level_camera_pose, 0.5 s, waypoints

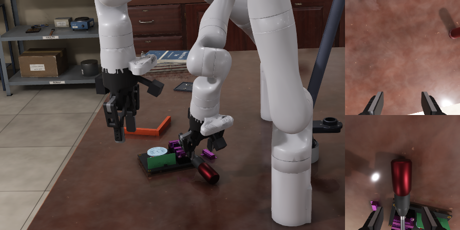R 35 668 1441, -9 91 40, -88 12 -45, 56. L -137 485 1178, 0 100 0, -34 0 -94, 55. Camera 1524, -2 36 93, 100 7 0
R509667610491591540412512455056 L466621544500600500466500406055

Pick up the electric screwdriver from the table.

R508680616491591541412512453057
